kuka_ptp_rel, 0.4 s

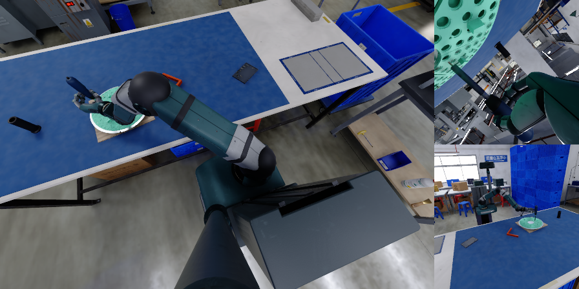R joints -48 54 86 -52 -92, 610 564 160, 98 20 5, -19 98 -2, 24, tips 16 28 124, 22 67 125, 5 67 124. Torso joints 521. Base. Camera -7 155 686, 34 -12 -93, -33 -95 0

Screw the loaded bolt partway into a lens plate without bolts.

PTP_REL {A1 -0.04, A2 0.17, A3 -0.40, A4 0.22, A5 0.00}
GRIP(9.0)
SET_thumb({thumb_x 1.3, thumb_y 0.1, thumb_z 0.0})
